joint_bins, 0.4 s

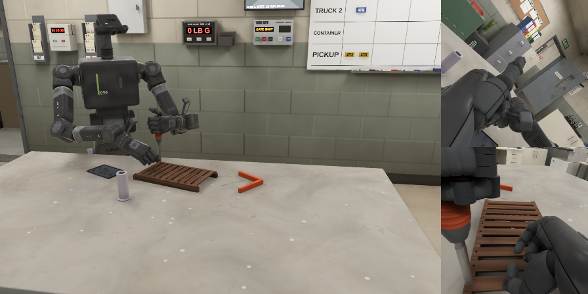R joints 51 8 -49 70 49 -41 26, 599 98 49, -2 58 -82, 92 32 21, 6, tips 17 32 106, 18 62 108, 7 43 74, -10 40 66, -21 39 60. L joints 34 15 -6 81 108 -74 17, 509 79 221, -43 -90 6, -90 42 -9, 0, tips 67 -94 80, 22 -44 75, 5 -39 71, -11 -37 69, -29 -46 74. Torso joints 248. Base. Camera 2131 -222 618, -88 36 -31, 38 92 -1

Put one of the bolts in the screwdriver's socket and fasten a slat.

128 128 128 128 128 128 128 16 128 128 128 128 128 128 128 128 128 128 128 128 128 128 128 128 128 128 127 128 128 127 0 128 128 128 128 128 128 128 128 127 128 128 128 128 128 128 128 128 128 128
